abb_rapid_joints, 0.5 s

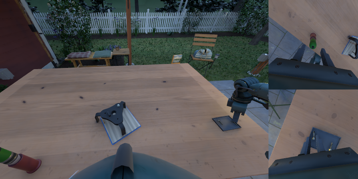R joints 69 79 -85 79 -103 90 -36, 356 -590 38, -28 -20 -94, -61 79 1, 19. L joints 115 103 -87 133 -75 114 -119, 242 406 239, 0 0 -100, 48 -88 0, 52. Torso joints 328. Base. Head -5 41. Camera 113 -7 504, 75 -6 -66, -8 -100 0
T_ROB_R: MoveAbsJ [69.2,79.0,-85.0,79.2,-102.9,90.2,-35.8], vmax, fine, tool0;
T_ROB_R: g_MoveTo 19.0;
T_ROB_L: MoveAbsJ [114.8,103.3,-87.0,133.0,-74.9,113.7,-118.5], vmax, fine, tool0;
T_ROB_L: g_MoveTo 52.4;
Set_torso [327.6];
Set_base [0.0,0.0,0.0];
Set_head [-4.8,41.1];

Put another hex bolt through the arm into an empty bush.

T_ROB_R: MoveAbsJ [68.0,78.8,-85.5,79.4,-103.2,88.3,-36.0], vmax, fine, tool0;
Set_base [0.0,0.1,0.0];
